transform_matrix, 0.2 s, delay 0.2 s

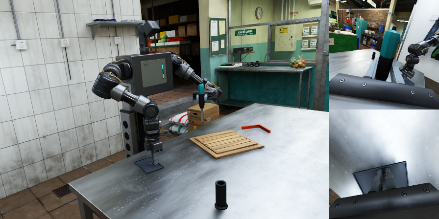R 478 -346 15, 0 1 -100, 97 -25 0, 10. L 524 -6 284, 57 -82 0, -82 -57 0, 32. Base. Camera 1369 -1083 588, -71 66 -25, 69 72 -7
right matrix: 0.248 0.969 -0.001 0.478 0.969 -0.248 0.007 -0.346 0.007 -0.003 -1.000 0.015; gripper: 0.010
left matrix: 0.002 -0.819 0.574 0.524 -0.001 -0.574 -0.819 -0.006 1.000 0.002 -0.002 0.284; gripper: 0.032
base: 0.000 0.000 0.000

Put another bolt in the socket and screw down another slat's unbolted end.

right matrix: 0.247 0.969 0.003 0.477 0.969 -0.247 0.010 -0.346 0.010 0.001 -1.000 0.023; gripper: 0.007
left matrix: 0.001 -0.819 0.574 0.523 0.000 -0.574 -0.819 -0.006 1.000 0.001 0.000 0.285; gripper: 0.000
